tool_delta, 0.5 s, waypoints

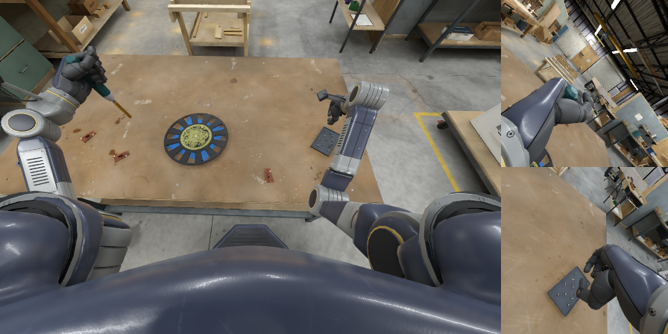R 312 513 464, 0 100 0, 23 0 97, 4, tips 18 34 106, 18 61 108, 6 43 74, -10 40 66, -22 39 60. L -381 270 451, 85 -5 52, 52 10 -85, 0, tips 35 -65 102, 20 -40 66, 5 -39 66, -9 -33 63, -22 -32 61. Base. Head 0 64. Camera 1436, 0 90 44, 100 0 0

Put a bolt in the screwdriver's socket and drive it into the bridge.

R500500500500500500501t501500500i501500500m500500500r500500500l500500500 L500500499500500500500t499495498i500493490m500493490r499491493l501491483 B522428502 E499500
